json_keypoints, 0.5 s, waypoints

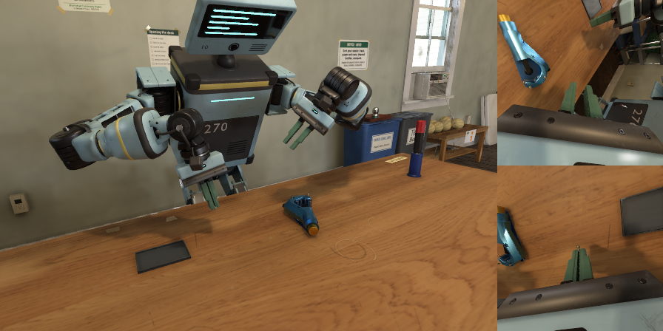R 492 -222 846, 10 20 -97, -7 -98 -21, 2. L 474 32 963, -28 -60 -75, -72 -39 58, 16. Base. Camera 1115 -438 1143, -85 44 -29, 47 88 -5
{"right": {"points": [480.5, -245.8, 963.0, 493.0, -211.0, 848.3, 491.5, -232.1, 843.8]}, "left": {"points": [507.7, 103.8, 1052.8, 461.1, 24.6, 973.6, 486.9, 38.5, 952.7]}, "base": [0.0, 0.0, 0.000]}

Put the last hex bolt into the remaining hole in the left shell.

{"right": {"points": [454.7, -168.2, 999.0, 471.2, -113.2, 893.1, 481.0, -130.1, 887.8]}, "left": {"points": [508.7, 109.0, 1056.4, 460.6, 26.3, 981.7, 486.2, 39.0, 959.8]}}
